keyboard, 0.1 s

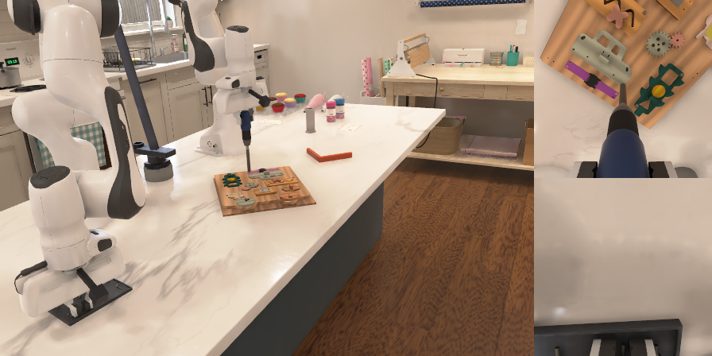R -405 550 800, 0 100 0, -67 0 -74, 10. L -91 354 1503, 1 100 -1, -68 0 -73, 35. Camera 567, -2 35 94, 100 6 0

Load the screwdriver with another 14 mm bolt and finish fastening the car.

R> z10 L> x10
